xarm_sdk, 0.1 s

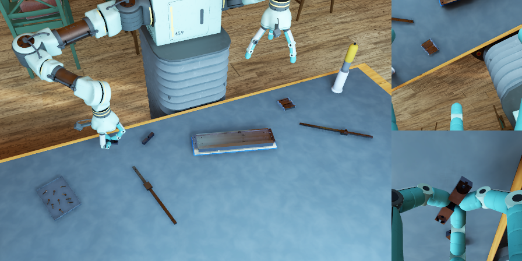R 342 -405 44, 0 0 -100, -87 50 0, 9, tips 0 -17 132, 9 6 131, -7 6 131. L 420 167 353, 0 0 -100, 0 -100 0, 142, tips 0 82 147, 71 -41 147, -71 -41 147. Base. Camera 1218 -404 986, -63 24 -73, 36 93 0
right.set_servo_cartesian([342.1, -404.6, 44.4, -180.0, 0.3, -119.8])
right.set_gripper_position(52)
right.move_thumb(0.0, -16.7, 132.3)
right.move_index(9.1, 6.4, 130.6)
right.move_middle(-6.9, 6.2, 130.9)
left.set_servo_cartesian([419.9, 167.1, 353.0, -179.9, 0.3, 0.0])
left.set_gripper_position(850)
left.move_thumb(0.0, 82.0, 146.6)
left.move_index(71.1, -41.0, 146.5)
left.move_middle(-71.1, -41.0, 146.5)
base.move(0.0, 0.0, 0.0)

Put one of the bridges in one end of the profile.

right.set_servo_cartesian([342.1, -405.1, 65.8, -180.0, 0.2, -119.8])
right.set_gripper_position(0)
right.move_thumb(0.0, -12.9, 130.5)
right.move_index(7.9, 4.3, 129.8)
right.move_middle(-5.0, 2.7, 128.7)
left.set_servo_cartesian([419.6, 167.2, 353.1, -180.0, 0.3, 0.0])
